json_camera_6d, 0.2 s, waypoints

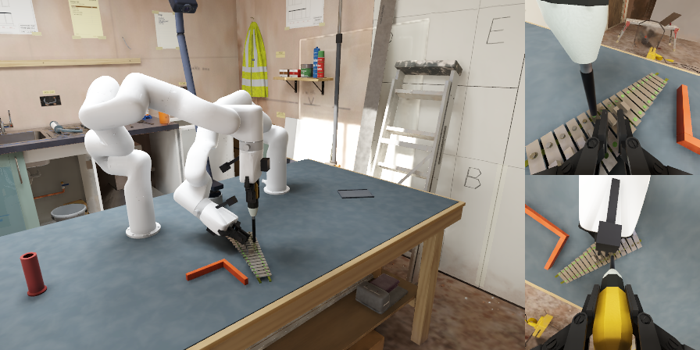R -32 59 1157, 2 95 31, 27 -30 91, 33. L -73 205 1195, 80 53 -28, -44 20 -87, 12. Camera 613, -2 -95 -31
{"right": {"position": [-0.032, 0.059, 1.157], "rotation": [-0.963, -0.067, 0.262, 0.269, -0.304, 0.914], "gripper": 0.033}, "left": {"position": [-0.073, 0.205, 1.195], "rotation": [0.404, -0.825, -0.395, -0.440, 0.204, -0.875], "gripper": 0.012}}

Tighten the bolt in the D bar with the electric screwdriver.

{"right": {"position": [-0.034, 0.064, 1.159], "rotation": [-0.963, -0.069, 0.261, 0.270, -0.305, 0.913], "gripper": 0.023}, "left": {"position": [-0.073, 0.209, 1.198], "rotation": [0.408, -0.821, -0.399, -0.442, 0.204, -0.873], "gripper": 0.012}}
